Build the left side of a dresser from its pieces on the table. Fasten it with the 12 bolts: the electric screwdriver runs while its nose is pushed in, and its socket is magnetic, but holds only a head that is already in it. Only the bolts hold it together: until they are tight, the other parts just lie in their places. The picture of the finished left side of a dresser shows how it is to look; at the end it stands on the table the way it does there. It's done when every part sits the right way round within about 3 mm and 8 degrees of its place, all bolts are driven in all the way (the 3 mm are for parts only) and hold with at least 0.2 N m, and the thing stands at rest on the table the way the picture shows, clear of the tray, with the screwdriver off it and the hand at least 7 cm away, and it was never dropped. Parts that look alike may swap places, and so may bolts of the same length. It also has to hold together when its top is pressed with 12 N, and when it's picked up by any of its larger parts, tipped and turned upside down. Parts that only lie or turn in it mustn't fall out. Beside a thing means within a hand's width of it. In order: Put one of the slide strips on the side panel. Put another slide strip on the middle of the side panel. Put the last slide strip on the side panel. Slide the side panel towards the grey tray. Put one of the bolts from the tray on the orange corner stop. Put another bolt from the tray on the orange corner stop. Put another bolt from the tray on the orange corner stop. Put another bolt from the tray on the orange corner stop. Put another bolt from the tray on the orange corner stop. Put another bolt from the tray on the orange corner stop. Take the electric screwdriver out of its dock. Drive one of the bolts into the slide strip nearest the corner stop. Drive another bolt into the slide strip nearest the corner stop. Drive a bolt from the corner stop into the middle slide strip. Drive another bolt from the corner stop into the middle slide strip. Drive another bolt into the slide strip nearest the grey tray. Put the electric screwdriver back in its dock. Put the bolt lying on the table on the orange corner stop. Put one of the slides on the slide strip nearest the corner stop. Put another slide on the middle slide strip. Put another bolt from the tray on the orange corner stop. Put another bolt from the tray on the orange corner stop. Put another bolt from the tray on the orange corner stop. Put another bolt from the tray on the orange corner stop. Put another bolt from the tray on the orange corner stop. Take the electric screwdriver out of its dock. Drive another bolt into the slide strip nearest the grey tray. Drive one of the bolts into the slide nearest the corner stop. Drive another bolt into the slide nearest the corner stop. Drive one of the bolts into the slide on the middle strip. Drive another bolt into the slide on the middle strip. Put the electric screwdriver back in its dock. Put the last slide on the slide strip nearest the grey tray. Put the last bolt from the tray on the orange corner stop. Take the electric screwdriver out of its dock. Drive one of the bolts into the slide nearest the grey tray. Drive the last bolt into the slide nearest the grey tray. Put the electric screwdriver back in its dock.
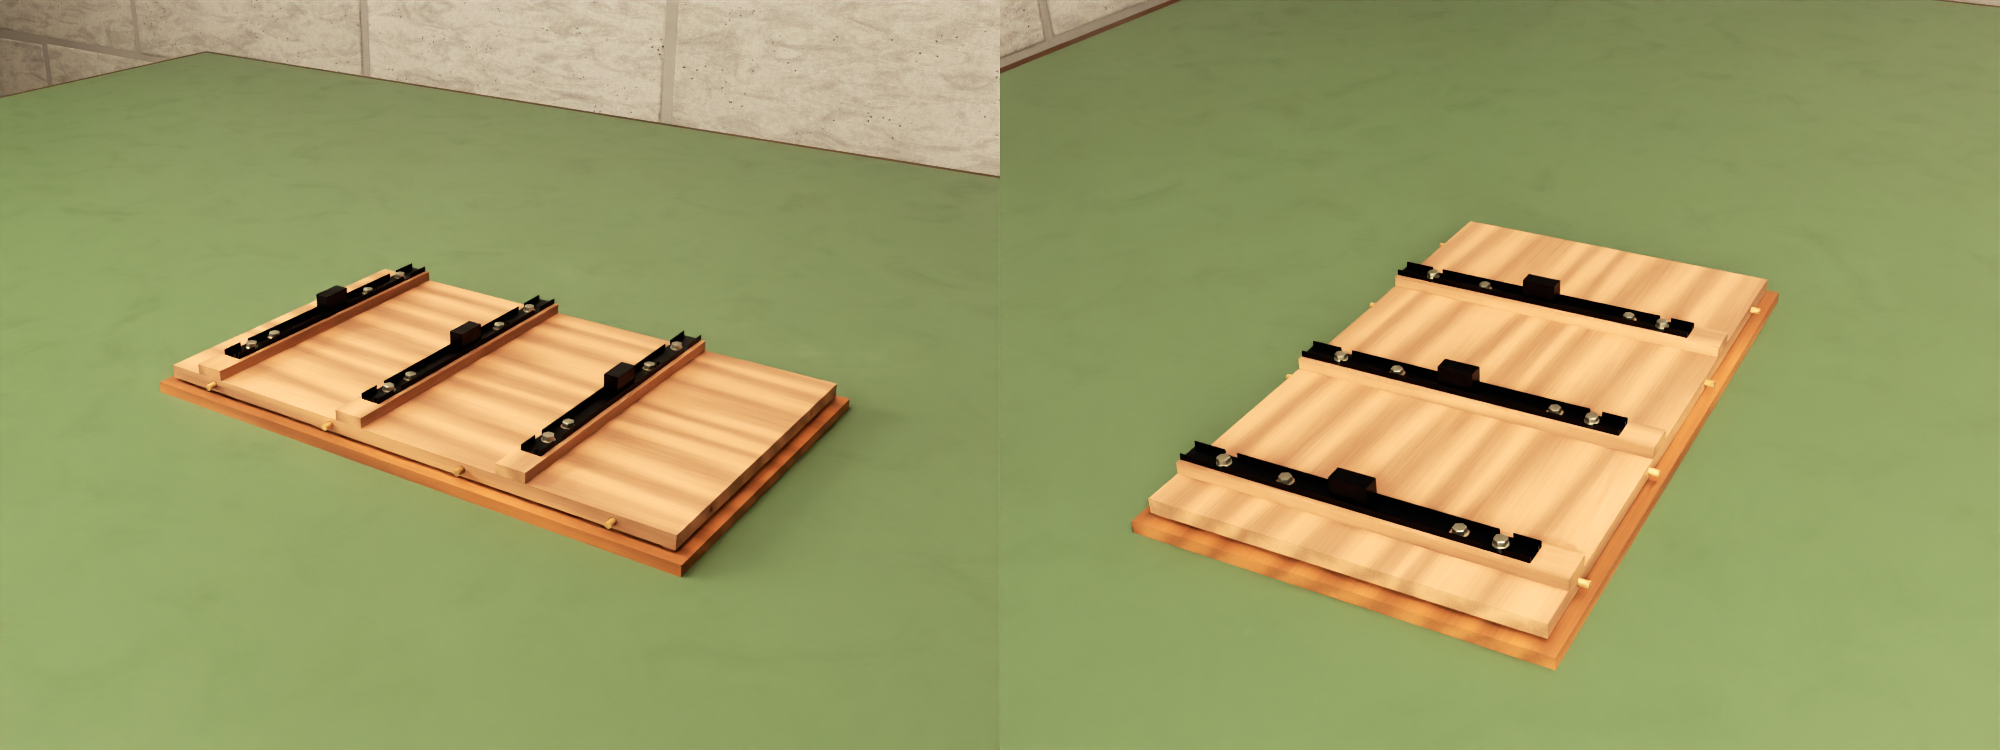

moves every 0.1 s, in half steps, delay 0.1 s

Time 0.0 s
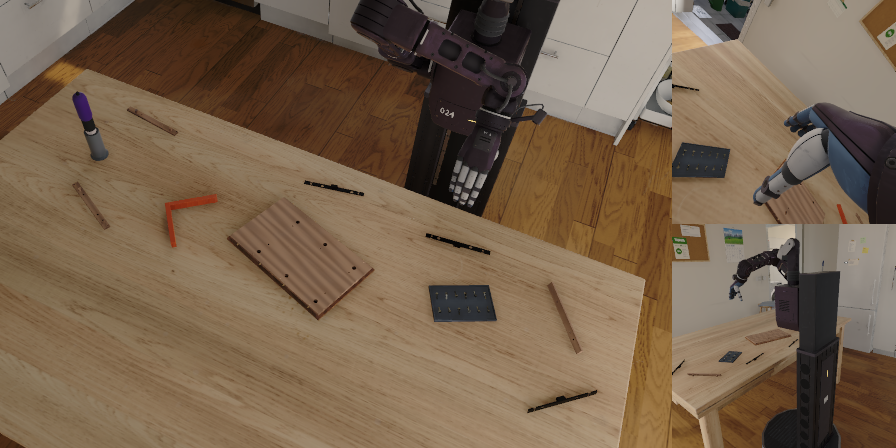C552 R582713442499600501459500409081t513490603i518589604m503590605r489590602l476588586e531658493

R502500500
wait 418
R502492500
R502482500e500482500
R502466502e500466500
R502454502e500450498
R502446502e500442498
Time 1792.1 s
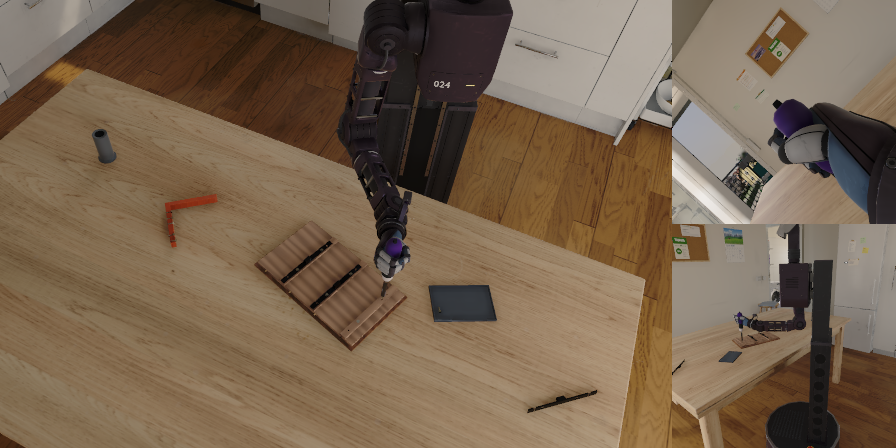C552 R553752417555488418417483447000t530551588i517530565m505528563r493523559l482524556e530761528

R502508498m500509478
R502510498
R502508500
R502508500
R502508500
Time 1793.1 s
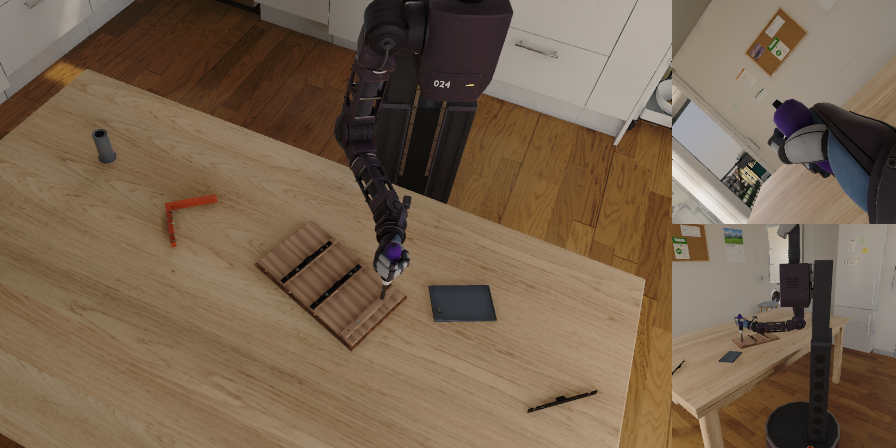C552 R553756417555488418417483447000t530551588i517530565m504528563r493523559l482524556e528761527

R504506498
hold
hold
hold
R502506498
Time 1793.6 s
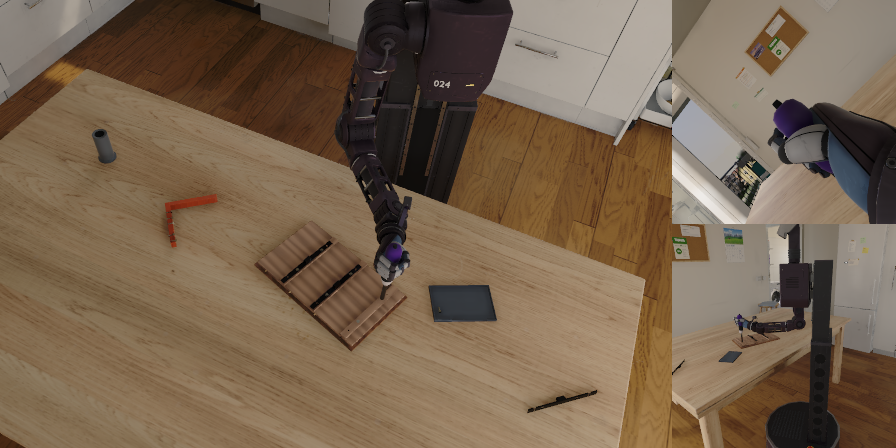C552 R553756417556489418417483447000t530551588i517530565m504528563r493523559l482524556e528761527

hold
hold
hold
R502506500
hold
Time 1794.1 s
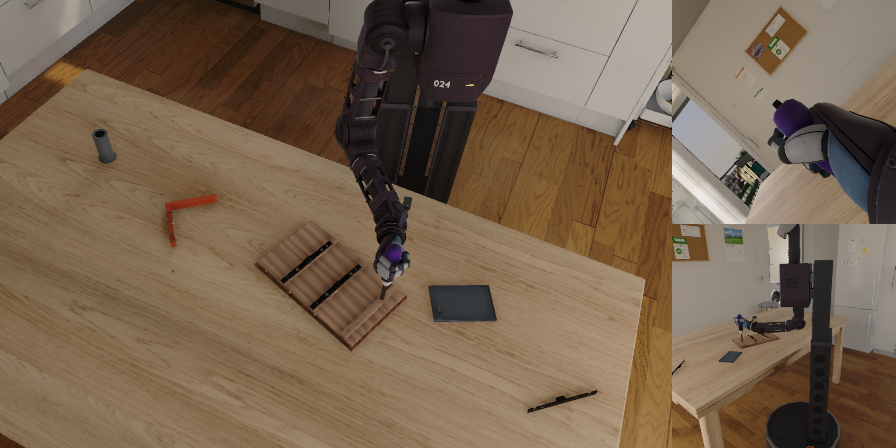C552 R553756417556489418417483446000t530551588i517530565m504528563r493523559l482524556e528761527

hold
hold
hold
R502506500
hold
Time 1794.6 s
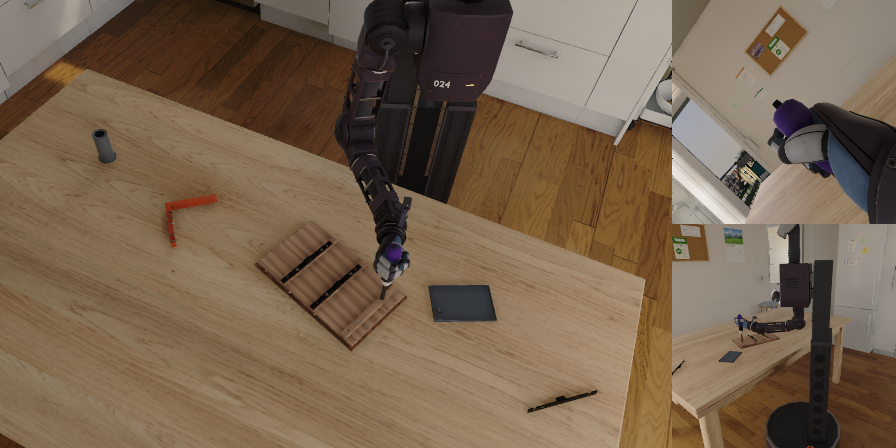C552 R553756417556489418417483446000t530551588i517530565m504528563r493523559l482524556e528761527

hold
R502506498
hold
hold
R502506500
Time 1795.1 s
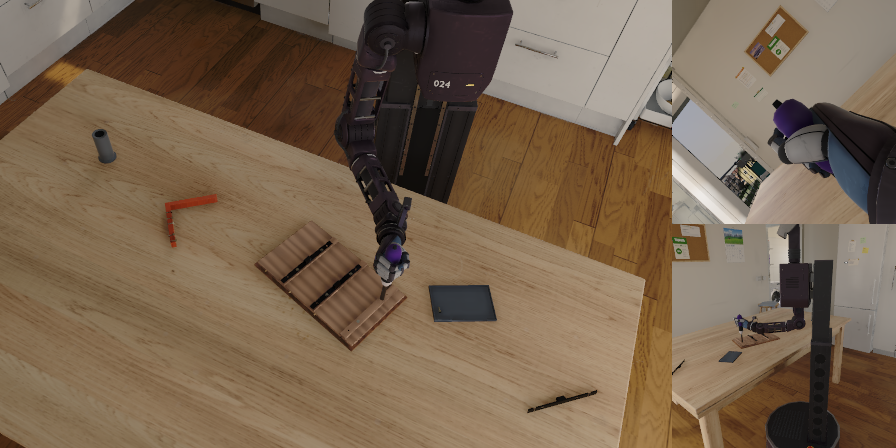C552 R553757417556489418417483446000t530551588i517530565m504528563r493523559l482524556e528761527

hold
hold
hold
R502508498l500510485
hold
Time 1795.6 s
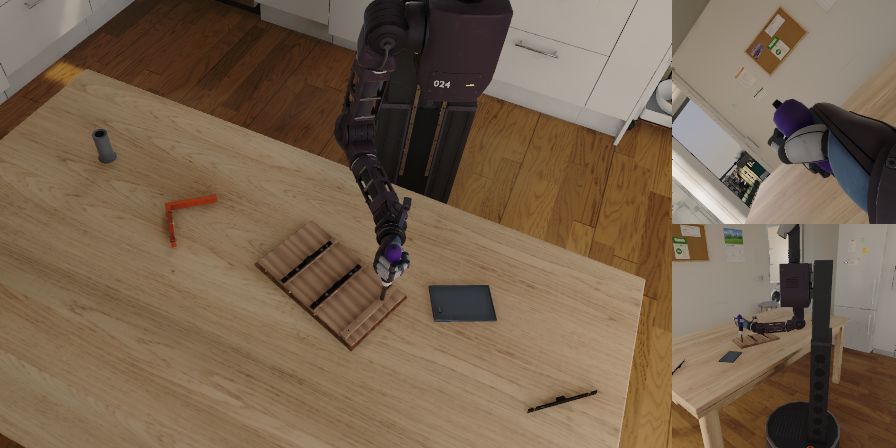C552 R553757417555489418417483447000t530551588i517530565m504528563r493523559l482524556e528761527

R504506500
hold
hold
R502506498
hold
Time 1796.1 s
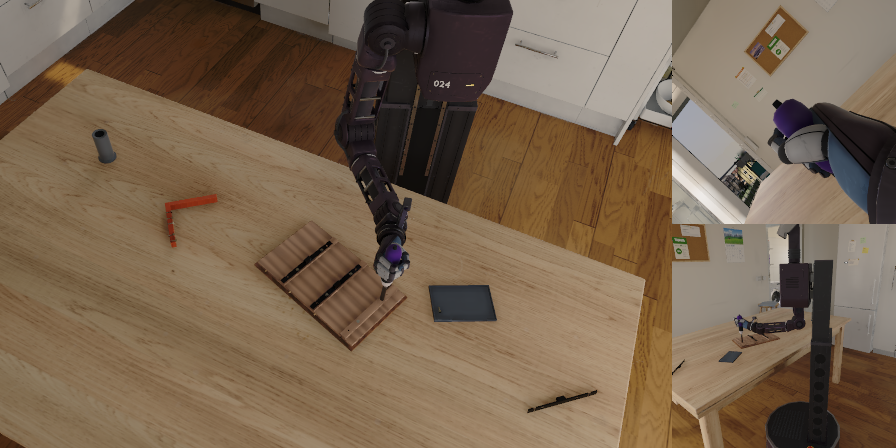C552 R553757417555489418417483447000t530551588i517530565m504528563r493523559l482524556e528761527

hold
R502506500
Rr499511484
hold
Rl500510484
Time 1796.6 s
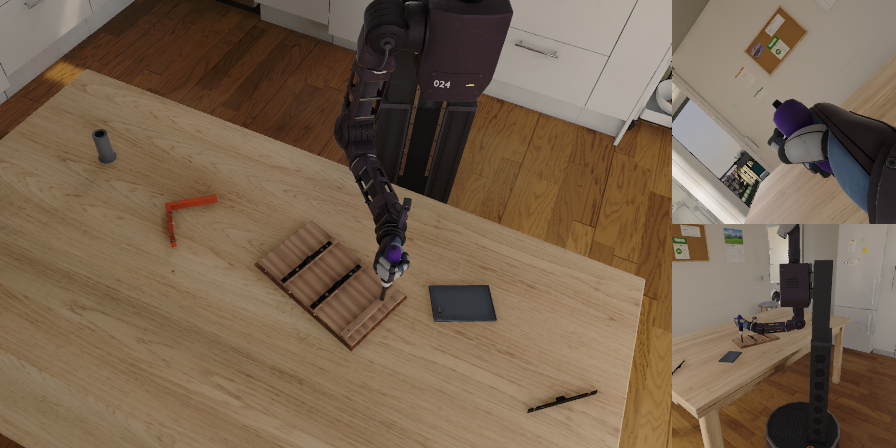C552 R553757417556489418417483446000t530551588i517530565m505528563r493523559l482524556e528761526

hold
hold
hold
R502508498
Rr499511483
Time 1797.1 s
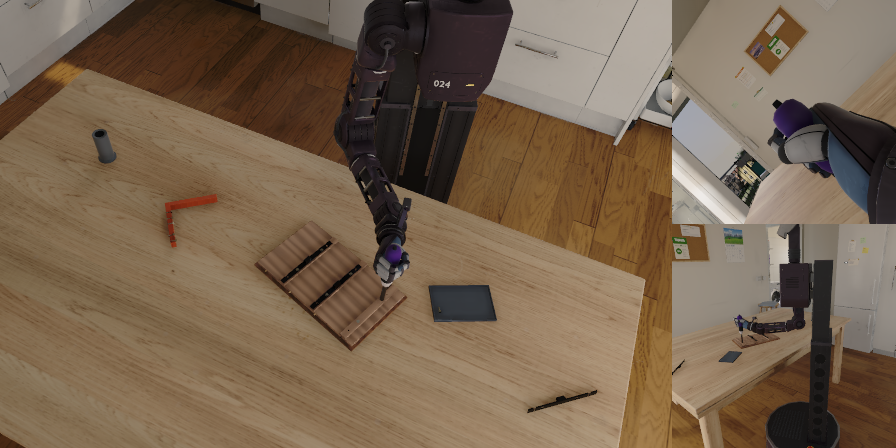C552 R553757417556489418417483446000t530551588i517530565m505528563r493523559l482524556e528761526

R502506500
R502504500l501510484
hold
hold
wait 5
Re553506514
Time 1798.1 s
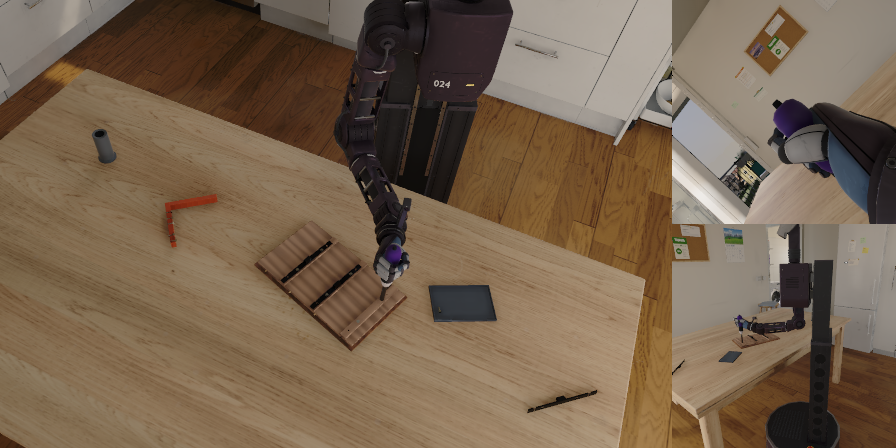C552 R553757417555489418417483447000t530551588i517530565m505528563r493523559l482524556e528761526

hold
R504508500
Rm501509478
hold
Rr498511483
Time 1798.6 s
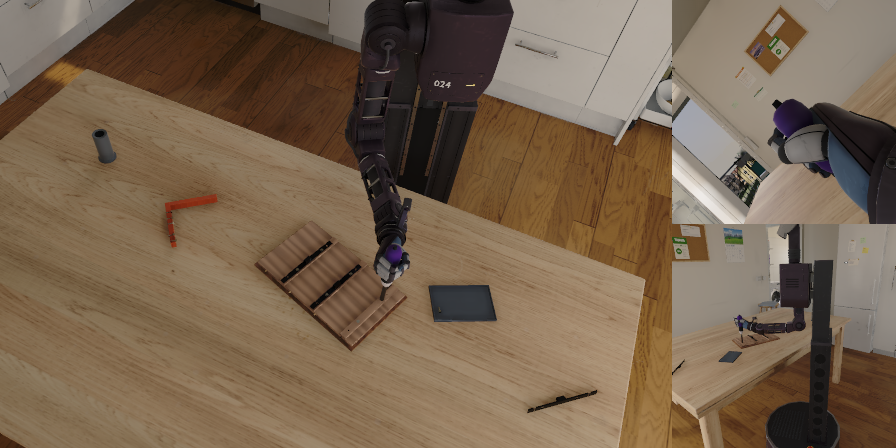C552 R553757417556489418417483446000t530551588i517530565m505528563r493523559l482524556e535762529

hold
hold
R502506498m500509478l501510485
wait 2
Rr499511483
hold
R514504507494500506500
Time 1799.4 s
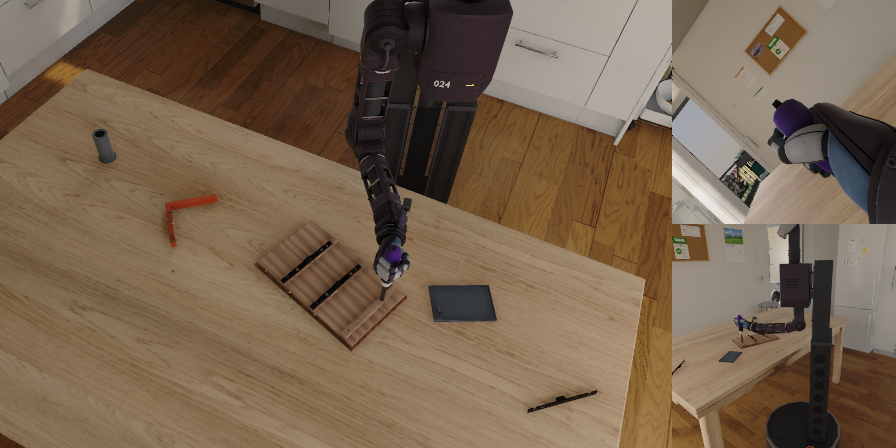C552 R553757417555489417417483447000t530551588i517530565m505528563r493523559l482524556e535762529

R531500518485500519500
R546502530476500530500
R554508534473498534500
R553516536471498534500
R553518536473498534500l500510485
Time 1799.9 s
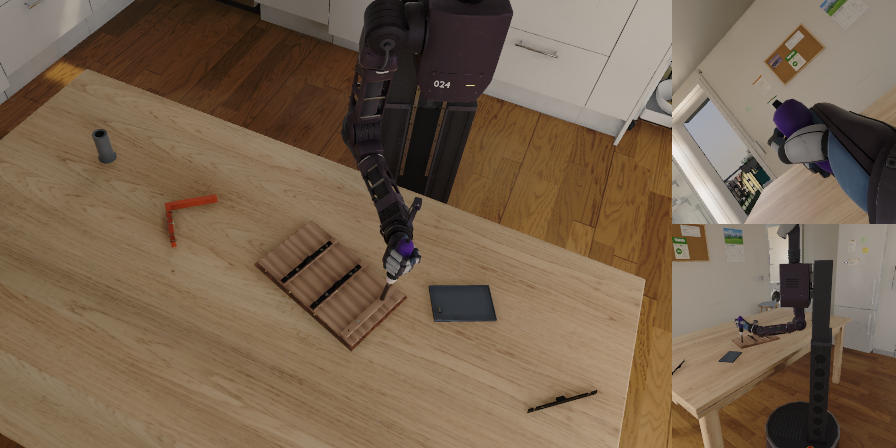C552 R560757422557489419422464450000t530551588i517530565m505528563r493523559l482524556e532761529

R544514529478498528500
R525504516487498515500
R510492505
R502482500
R502484500m500509478
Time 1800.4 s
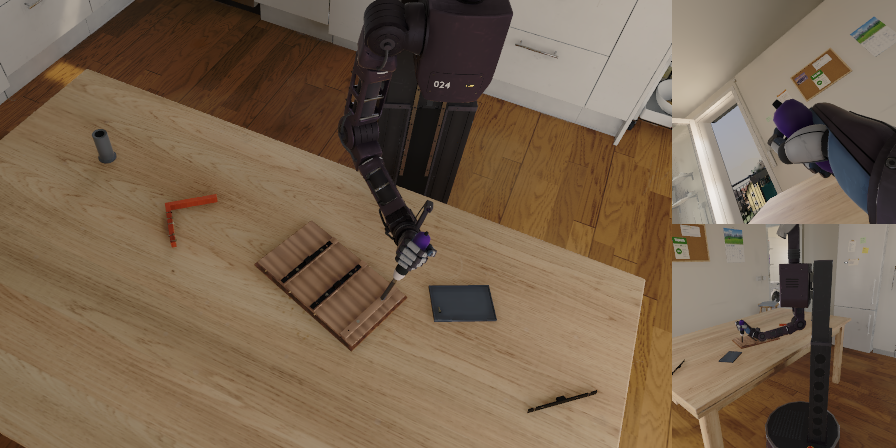C552 R568760427560489420431443456000t530551588i517530565m505528563r493523559l482524556e531761528

hold
hold
R502498500
hold
R502498500500500502500
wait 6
Rr499511482
hold
hold
hold
hold
hold
Rl501510484
hold
Rr499511483
Rt499510494
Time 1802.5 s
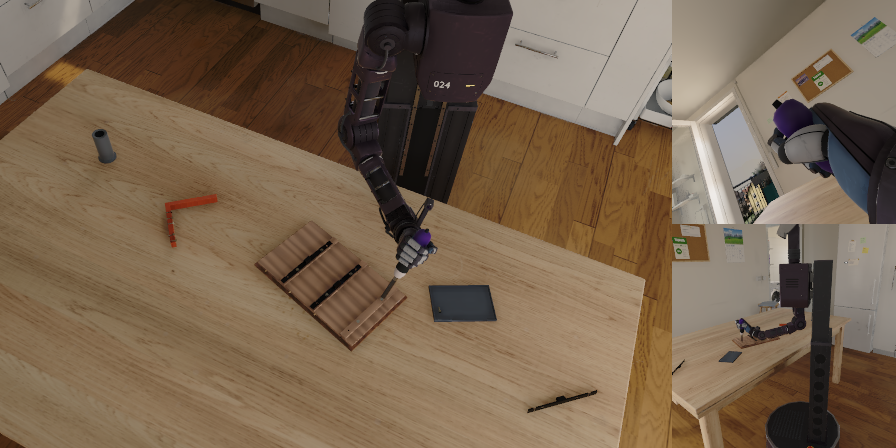C552 R568757427560488421431443456000t530551588i517530565m505528563r493523559l482524556e530761528

hold
hold
hold
hold
hold
hold
hold
hold
hold
hold
hold
hold
hold
Rl501511485
hold
hold
hold
Rt498510494
hold
hold
hold
hold
hold
Rl500510485
Rl501510485
hold
Rr498511483l500510485
hold
hold
hold
hold
Rm501509478
Rr499511483l501510485
hold
hold
hold
hold
Rm500509478
hold
hold
hold
hold
hold
Rr499511484
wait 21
Rt499510494
Rr499511483
hold
hold
hold
hold
hold
hold
R502496500
R498484502502500502500
R490478505504498506500
R465488513507494519500
R440506522512490529500
R420522530515486535500
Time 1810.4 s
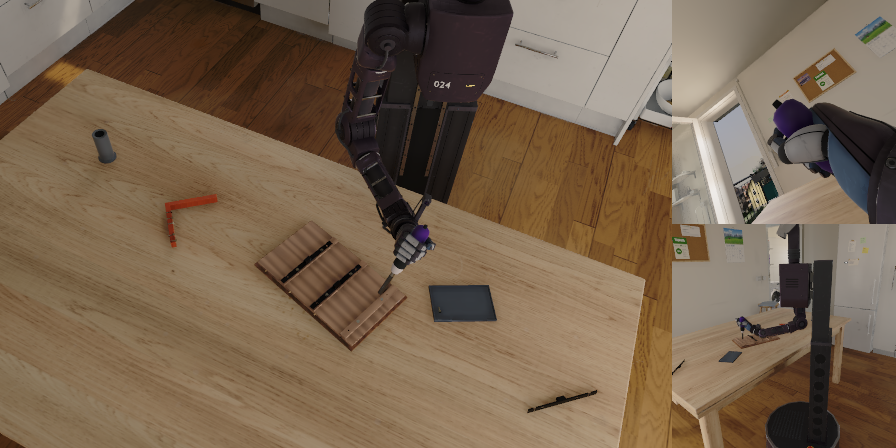C552 R565755428562493422434441454000t530551588i517530565m505528563r493523559l482524556e527761531

R411530533517484537500
R409536535517484539500
R409538537517486539500
R413540538515486537500
R413540540515486535500
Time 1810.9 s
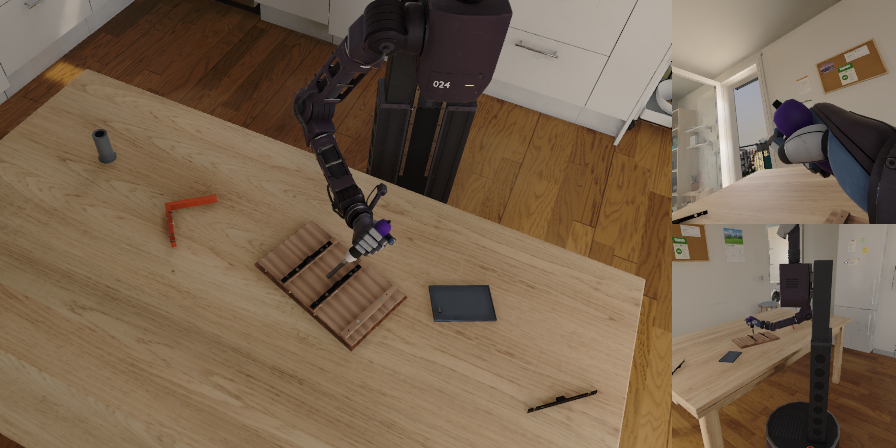C552 R544763437568523431460432438000t530551588i517530565m505528563r493523559l482524556e500750538

R413540540515488535500
R411542541515488535500t498510494
R411540539514488533500l501510484
R411542539514488533500
R411542541514488531500
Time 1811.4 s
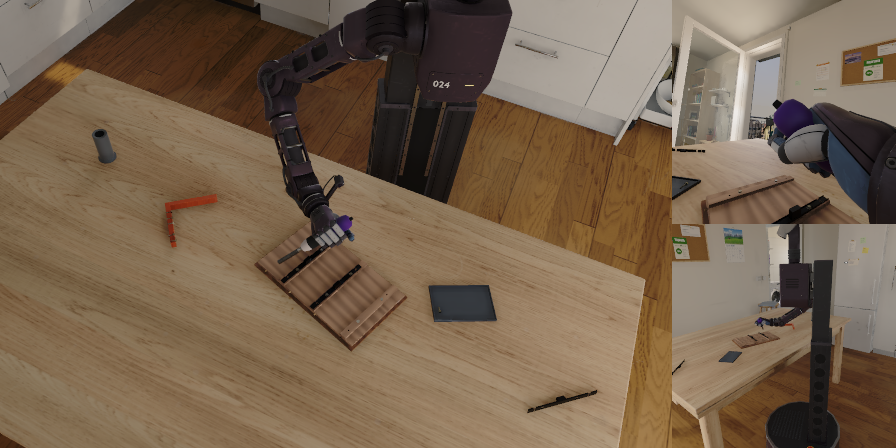C552 R523774447565549442486433427000t530551588i517530565m505528563r493523559l482524556e480732539

R411540541514488529500m500509478
R411538541514488531500
R411536539514490531500
R411536539514490529500
R409536541512490529500
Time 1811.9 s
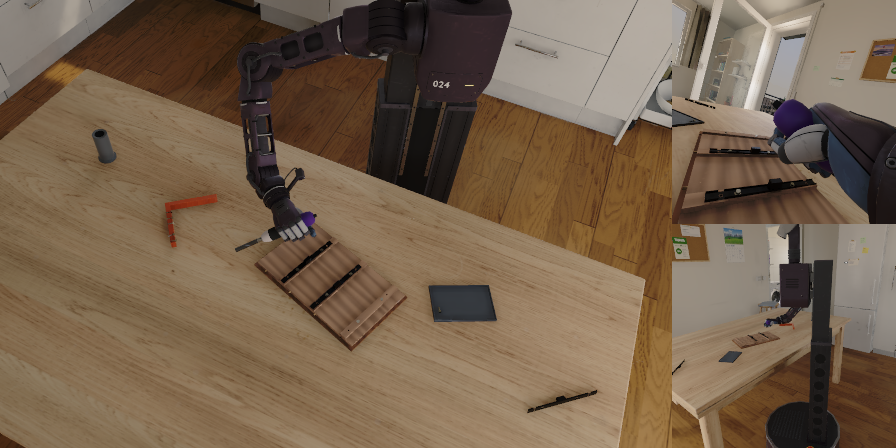C552 R500785458555570455509441420000t530551588i516530565m504528563r493523559l482524555e470718535

R409536541512490527500
R413534542512490527500
R419530538510490525500
R427526535510492523500
R436526529508494521500
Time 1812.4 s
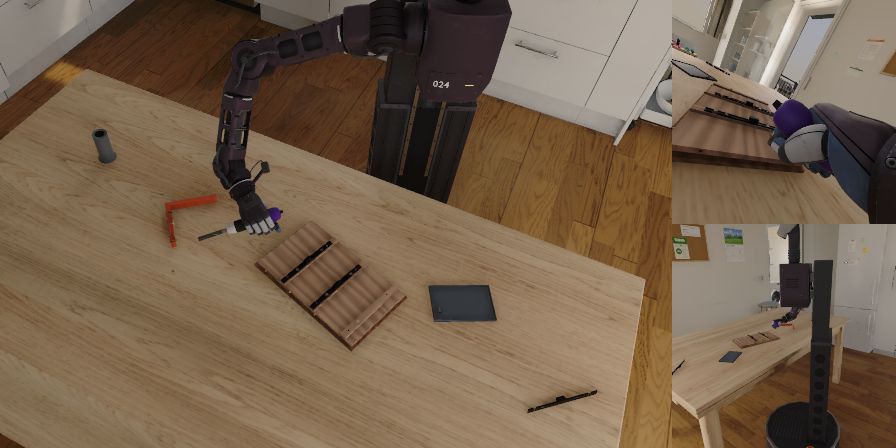C552 R478794468542584466528453417000t530551588i516530565m504528563r493523559l482524555e468714532

R444526522507494517500l501510485
R461530511505496510500
R476532504504498506500
R488530499
R496522498
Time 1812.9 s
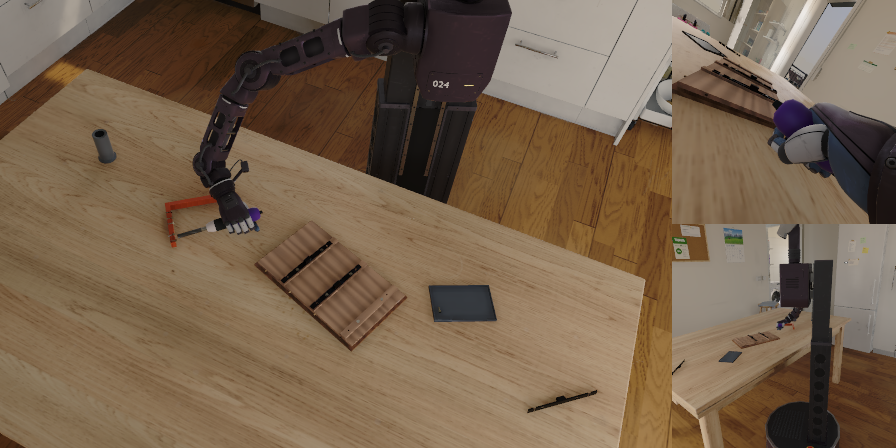C552 R465801473535590472536460416000t530551588i516530565m505527562r493523559l482524555e471720528

R500510498l500510485
hold
hold
hold
Rm500511480
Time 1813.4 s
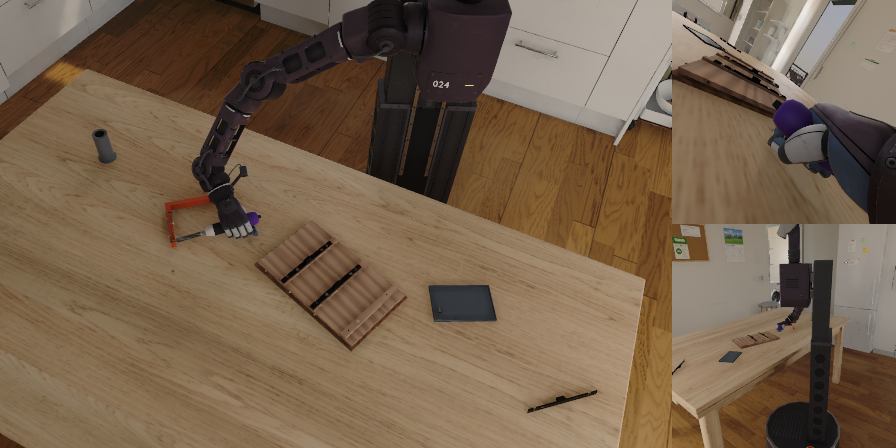C552 R465805473534590472536460416000t530551588i516530565m505526562r493523559l482524555e473725526

hold
hold
hold
Rl501510485
Rm500511481
hold
Rt499510494
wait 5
Ri502508478
hold
Rm500511482
R502498502
Ri501508478
hold
R502496502
Rt498510494
hold
Rl501511486
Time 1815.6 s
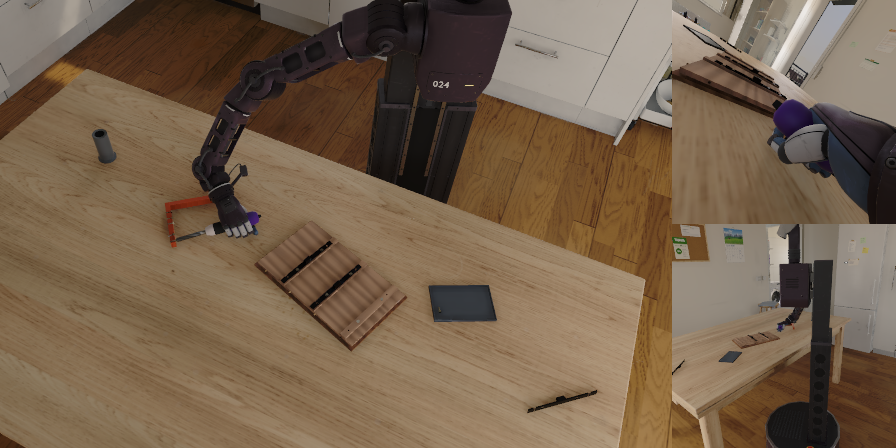C552 R465805473534590472536460416000t530551588i517530565m505527562r493523559l482524555e473724527

hold
Ri500508478
Rl501510485
hold
hold
hold
Rl500510485
Ri501508478
hold
hold
Rm499511482
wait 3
Rm500511482
hold
R500498498i502508478
hold
R500498498
R500498500
R500498500
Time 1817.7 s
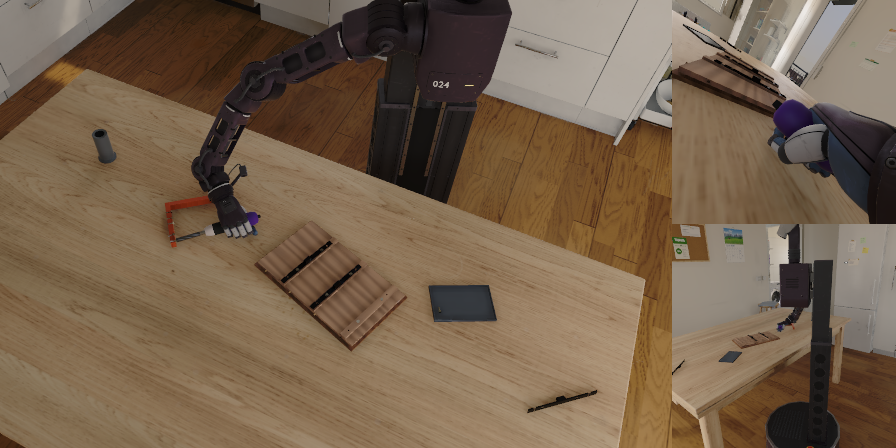C552 R464805473534590472536460416000t530551588i517530565m504527562r493523559l482524556e473725526

R500498500l500510484
R500498500i501508478
R500498500
R500498500r498511484
R500496498m500511482
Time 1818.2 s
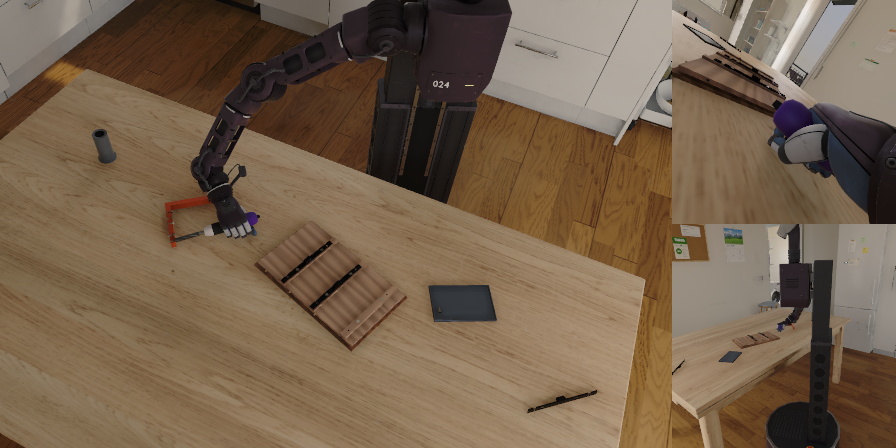C552 R464805473534590472536460416000t530551588i517530565m504527562r493523559l482524555e473725526

hold
Rr499511484
R500498500
hold
Rm501511483
hold
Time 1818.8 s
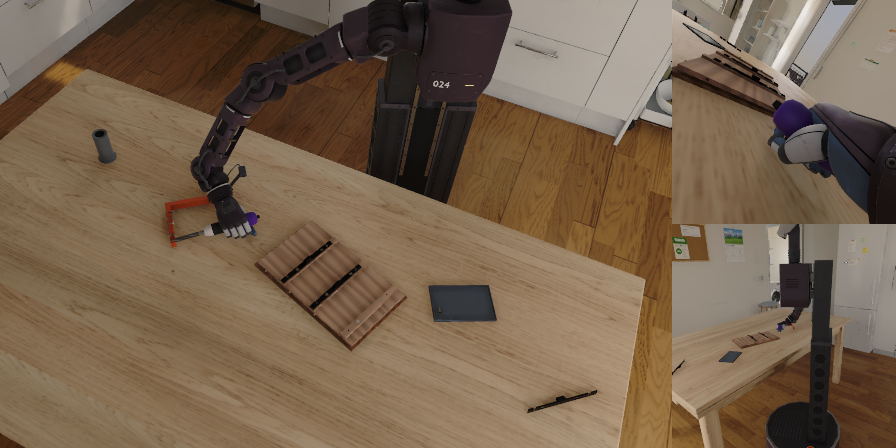C552 R464805473533590472536460416000t530551588i517530565m505527562r493523559l482524555e473725526

hold
Ri500508478l501510485
Rm500511482
hold
hold
hold
Ri501508478
hold
Rm499511482r499511484
hold
hold
hold
hold
hold
Rm500511482
Ri502508478
hold
hold
hold
hold
Ri501508478
hold
hold
Rl501510484
hold
hold
hold
Rm501511482
hold
hold
hold
hold
Rt498510494i500508478m500511482
hold
hold
Rl501510485
Rm499511482
Ri501508478
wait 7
Rm500511481
Ri502508478
R500496500500500500500
hold
hold
hold
hold
Ri501508478m501511482
hold
hold
hold
hold
Rm500511482
hold
hold
hold
Rm499511482
hold
hold
hold
Ri500508478
hold
hold
Rt499510494
hold
Ri501508478m500511482
hold
hold
hold
Rl500510485
hold
hold
Ri502508478
Rm501511482
hold
hold
Rl501510485
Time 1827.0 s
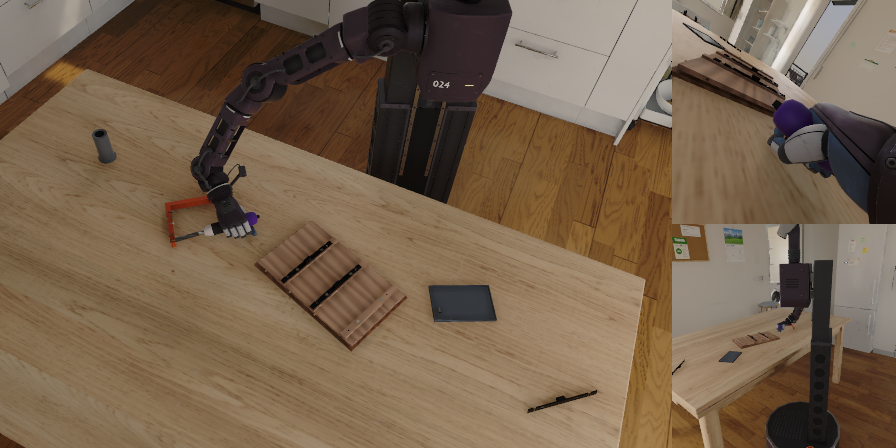C552 R464805473534590472536460416000t530551588i517530565m504527562r493523559l482524555e473725526

Ri501508478
Rm500511482
Rt498510494
hold
Rm499511482
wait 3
R500484500
R502470498i500508478
R516452495498504494500
R537440489497508488500
R561438483496512478500
R576440476496514470500m500511482
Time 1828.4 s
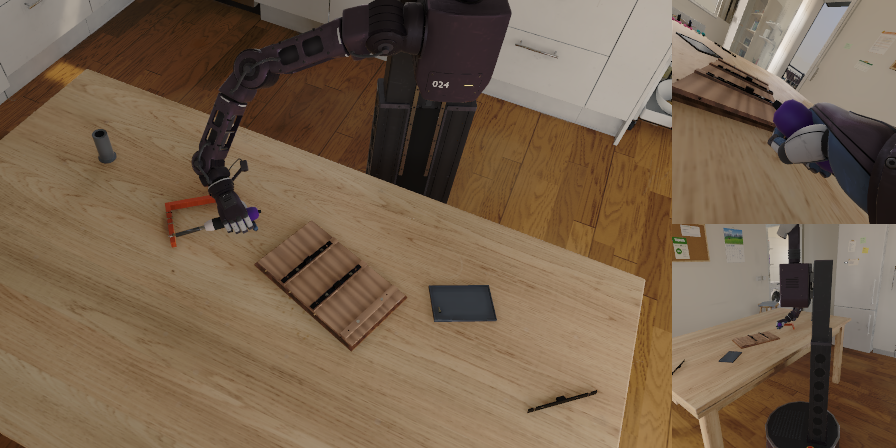C552 R466797472536588470532458415000t530551588i516530565m504527562r493523559l482524555e469716530

R584440474495518462500i501508478
R584438474493520459500e496482524
R584436476493522457500
R584432474491522455500
R580432472491522455500
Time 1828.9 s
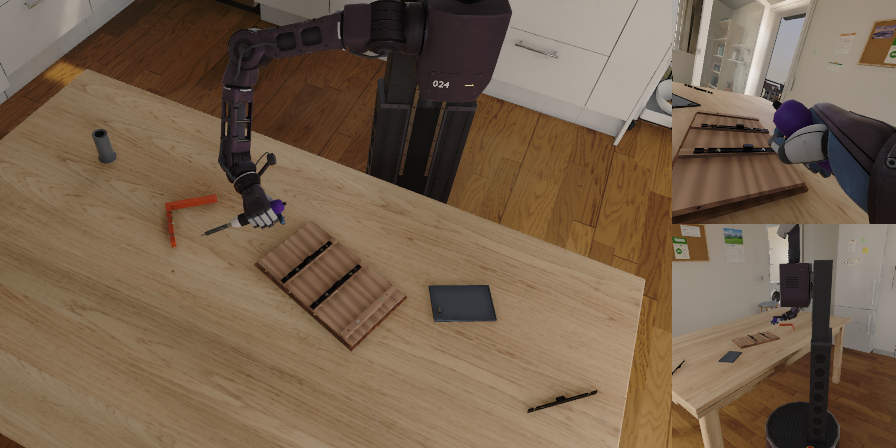C552 R486782465556573460505449414000t530551588i516530565m504527562r493523559l482524555e466708535

R578430472492524453500m501511482
R574430474492526449500i502508478
R572428475492528445500
R570426477491530439500
R566428479489532437500m500511482l501510486
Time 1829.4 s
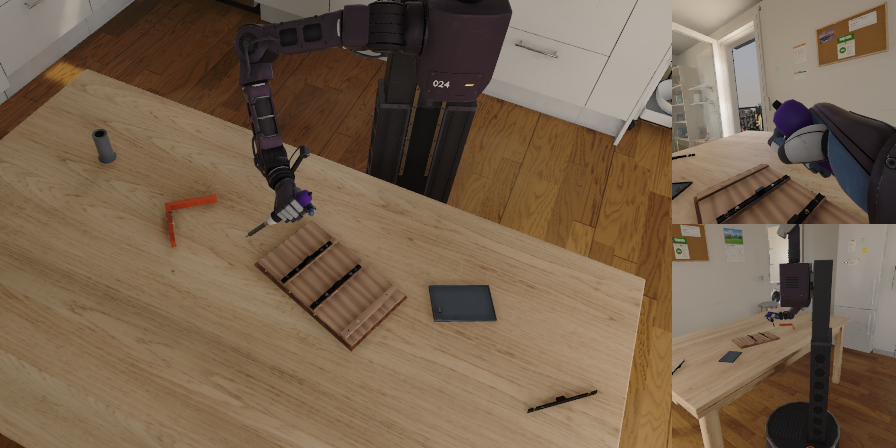C552 R505765458570543442465449421000t530551588i517530565m505527562r493523559l482524555e470712544

R557438484489532439500
R549450490490528443500
R538464495494524451500i501508478
R530476498493522457500
R524492500495518465500
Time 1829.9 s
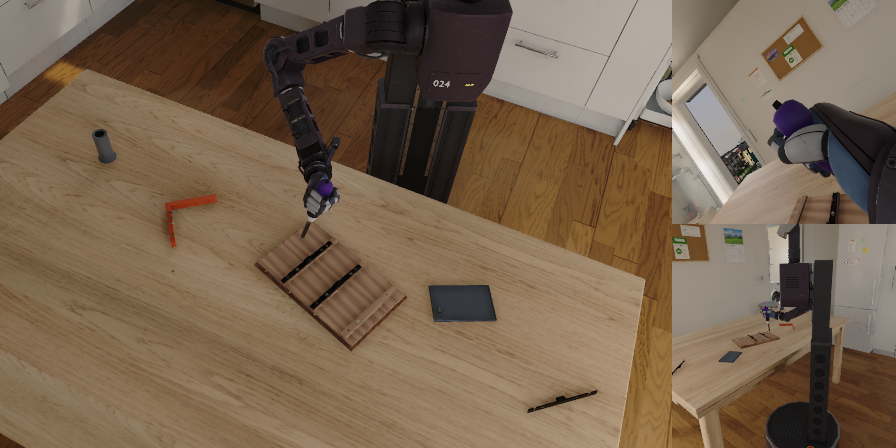C552 R517750454564502423427471438000t530551588i517530565m505527562r493523559l482524555e485730556

R518506501496514474500
R510516501499508486500
R504520500m499511483
R502516500
hold
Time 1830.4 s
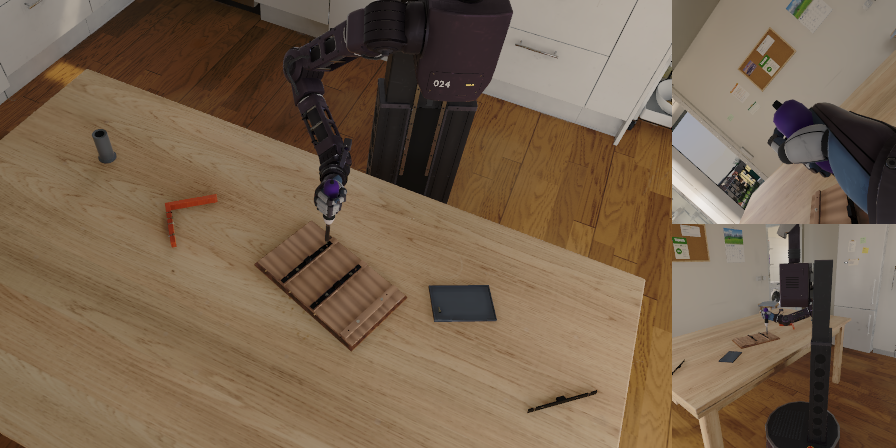C552 R520751454555488417417485447000t530551588i517530565m505527562r493523559l482524555e495738559

hold
Rm500511483
hold
hold
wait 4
Rl500510485
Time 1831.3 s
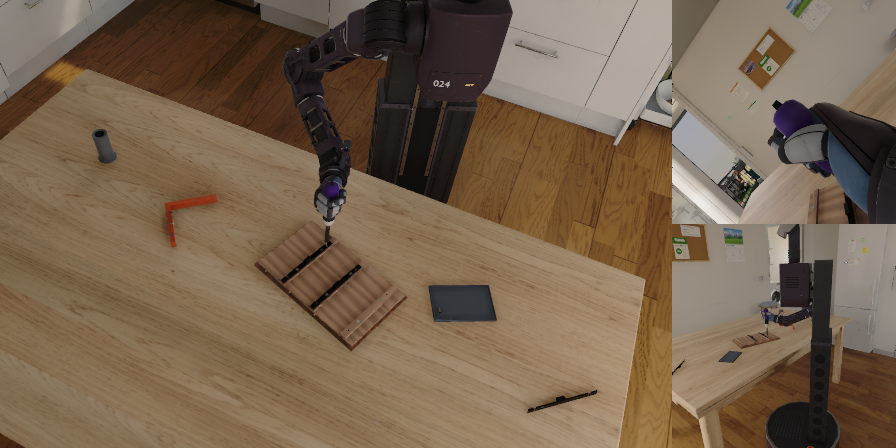C552 R520751454555488417417484447000t530551588i517530565m504527562r493523559l482524555e495738558

hold
R502500498502500500500
hold
Ri500508478
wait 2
Rr500511484l501510485
Ri501508478m501511484
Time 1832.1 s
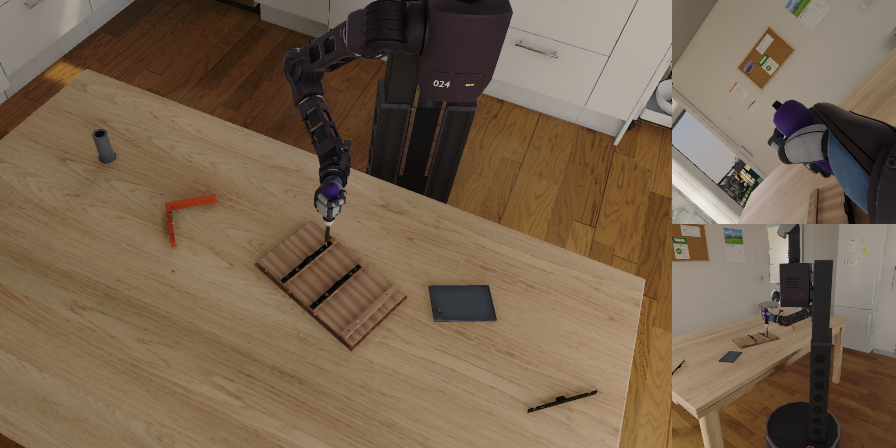C552 R520752454555488417417485447000t530551588i516530565m505527562r493523559l482524555e495738558

hold
R506500498r499511484
hold
R506500500
Rm500511484
R502500500i502508478
hold
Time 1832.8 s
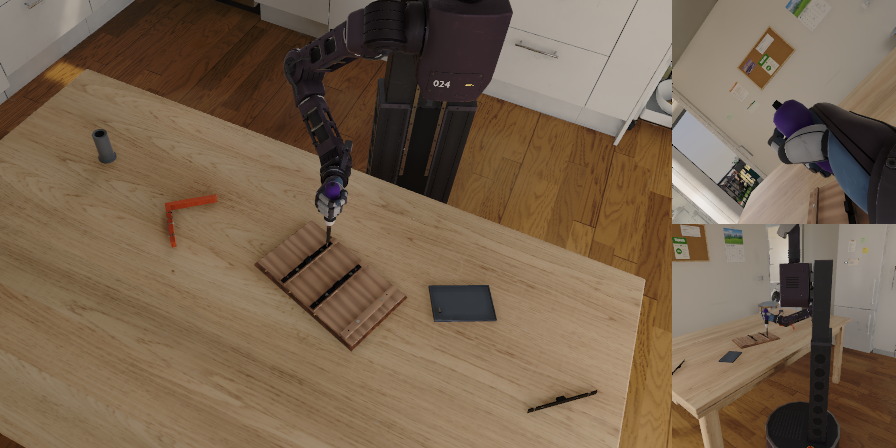C552 R521752454555488417417485447000t530551588i516530565m505527562r493523559l482524555e495738559

hold
hold
hold
Rm499511484
hold
Ri501508478r498511484
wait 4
Rr499511484
Rm500511484
hold
hold
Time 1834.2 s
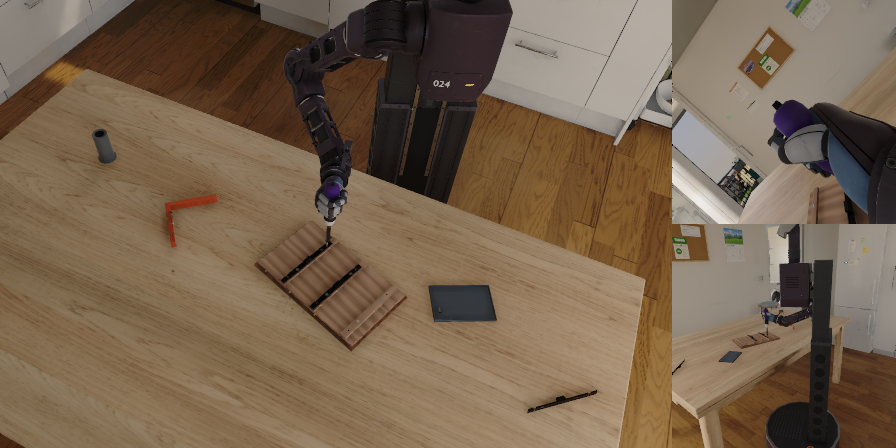C552 R521752454555488417417485447000t530551588i517530565m504527562r493523558l482524555e495738558

R502502498
R502506496
R502508496
R502508498
R502508500m501511484
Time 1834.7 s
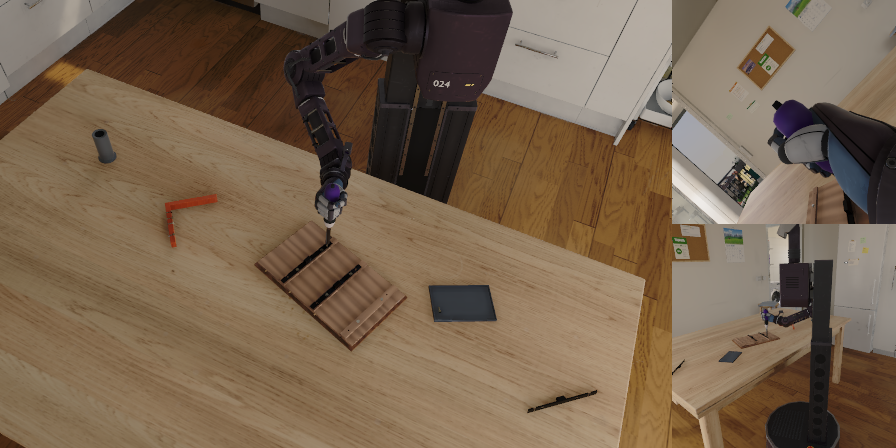C552 R521753454555488417417485447000t530551588i517530565m504527562r493523558l482524555e495739558

R502510500
hold
hold
Rr499511484
R502502498m500511484
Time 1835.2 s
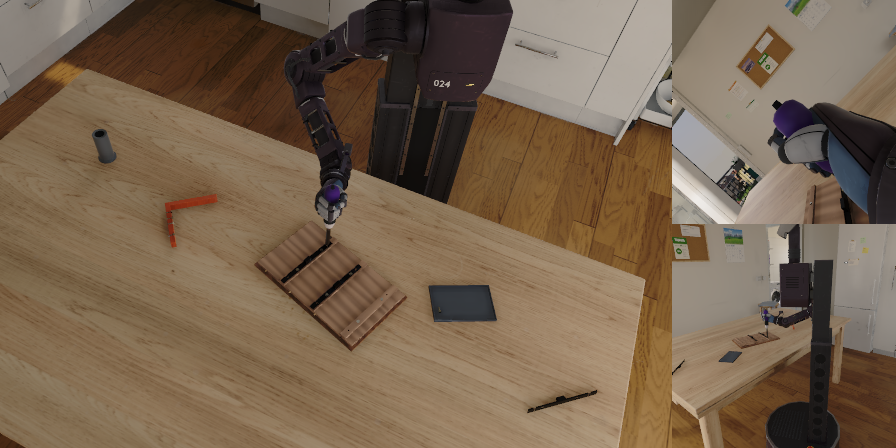C552 R521754454555489417417485447000t530551588i517530565m505527562r493523558l482524555e495739558

R504502496
hold
R504504498
R502506498m499511484
R502508496
R502508496
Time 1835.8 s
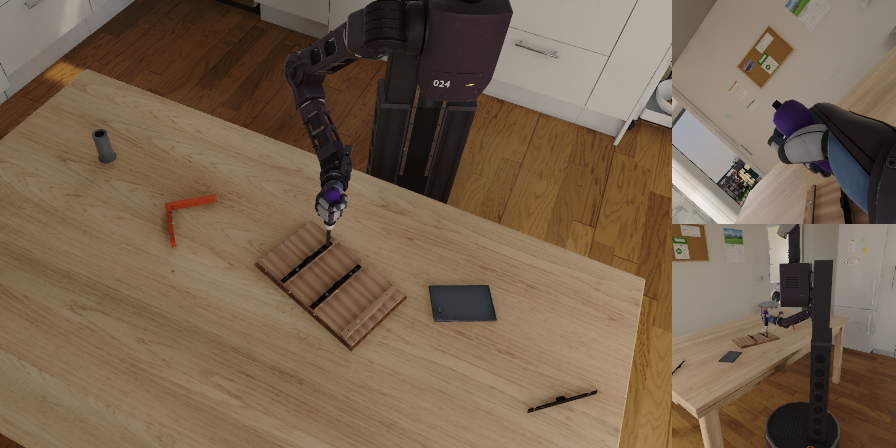C552 R521755454555489417417484447000t530551588i517530565m505527562r493523558l482524555e496739557

Ri500508478
hold
R502504498
R504506500
R502506500i501508478
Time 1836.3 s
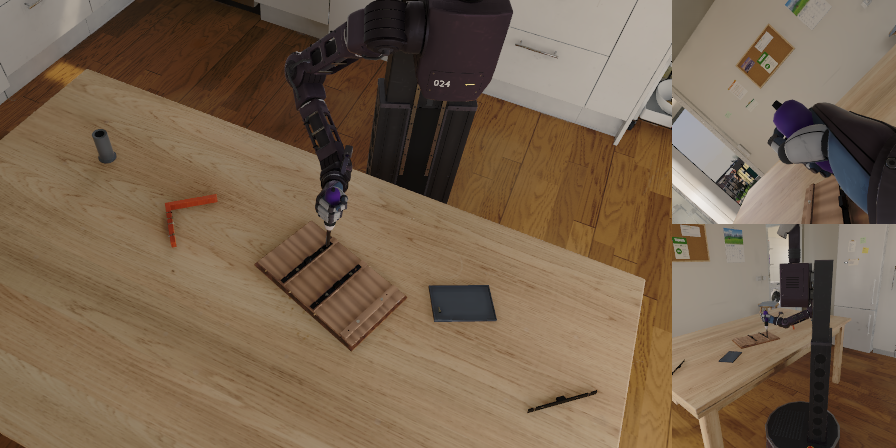C552 R521756454555490417417485447000t530551588i516530565m504527562r493523558l482524555e496740557

hold
Rm500511484
R500506498
hold
R500504496
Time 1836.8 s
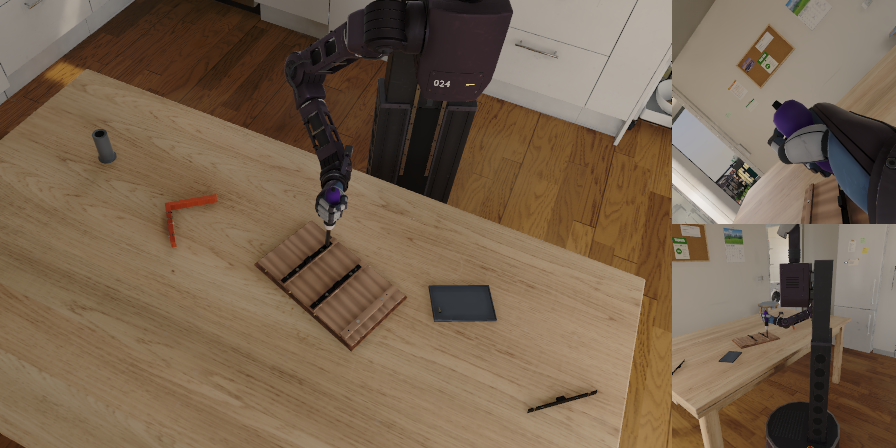C552 R521756454555490417417484447000t530551588i516530565m504527562r493523558l482524555e496739557

hold
R502506498i502508478l501510484
hold
R502506498
Rm501511484
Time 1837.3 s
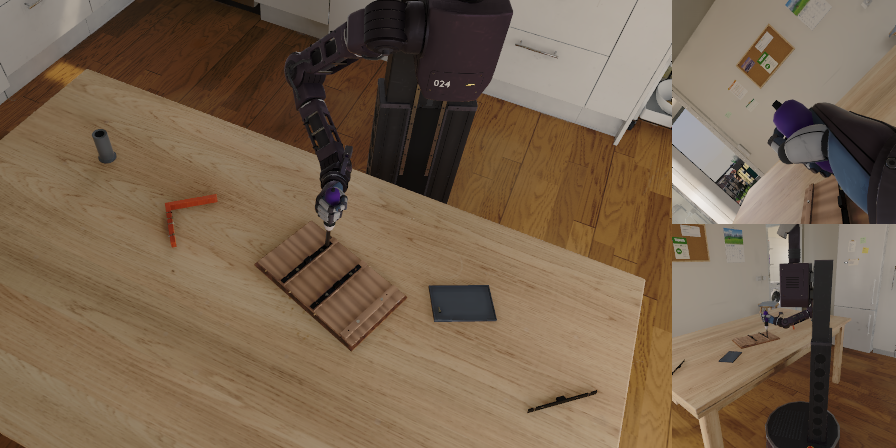C552 R521756454555490417417484447000t530551588i517530565m504527562r493523558l482524555e496739557

hold
hold
hold
R502506498i501508478
Rl501510485
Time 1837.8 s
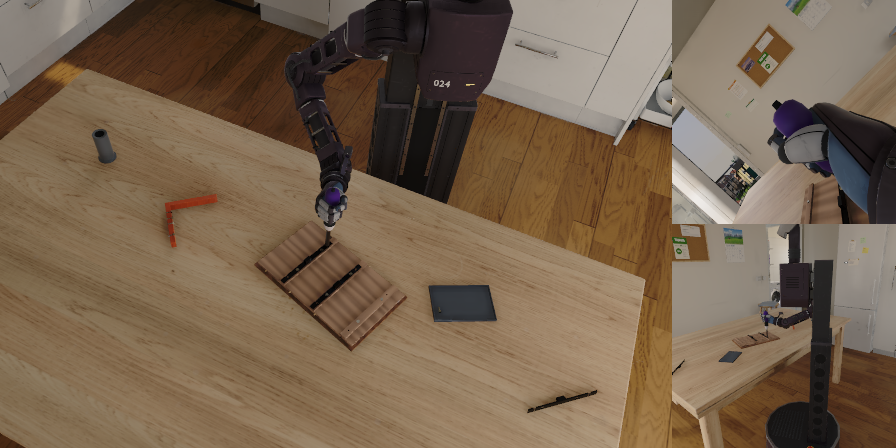C552 R521756454555490417417484447000t530551588i517530565m505527562r493523558l482524555e496740557

Rm499511484
hold
hold
R502506498t498510494
hold
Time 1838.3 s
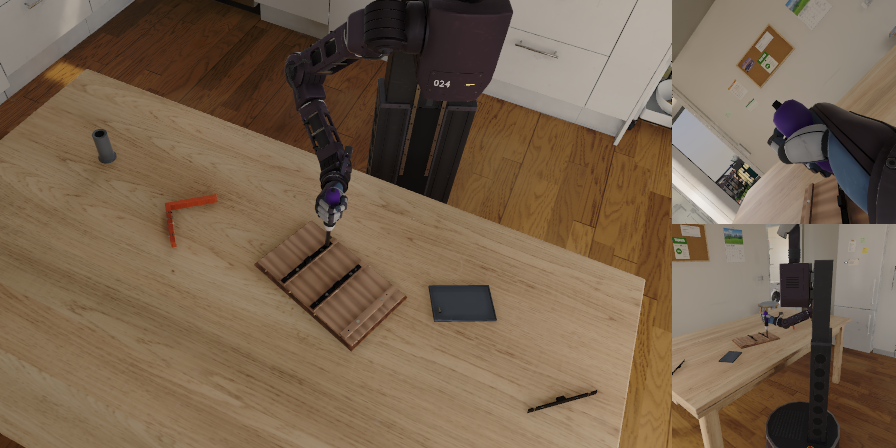C552 R521756454555490417417484447000t530551588i517530565m504527562r493523558l482524555e496740557

hold
hold
hold
hold
R502506498
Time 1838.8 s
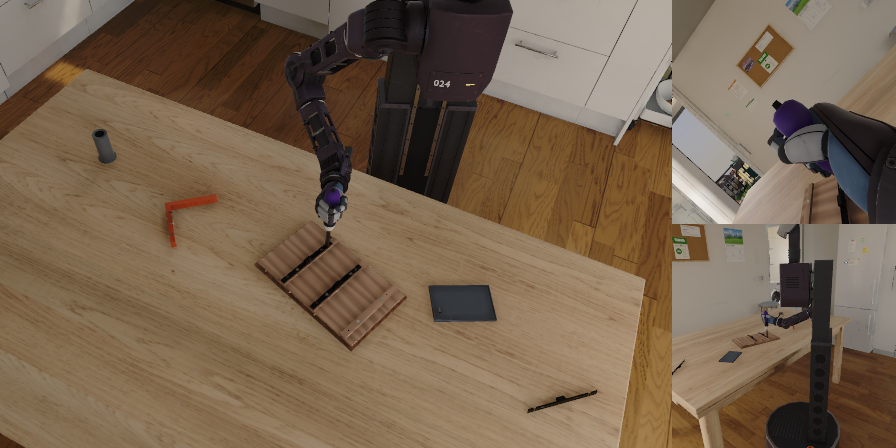C552 R521756454555490417417484447000t530551588i517530565m504527562r493523558l482524555e496740557

Ri500508478
hold
hold
hold
hold
